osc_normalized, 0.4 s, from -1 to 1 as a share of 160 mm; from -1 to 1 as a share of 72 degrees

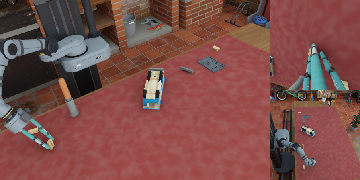R 510 -340 31, 36 41 -84, 37 -89 -27, 41. Base. Camera 1421 -242 906, -72 31 -63, 48 87 -13

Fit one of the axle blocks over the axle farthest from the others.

[0.002, 0.002, 0.001, 0.000, 0.000, 0.000, 0.61, 0.000, 0.000, 0.000]
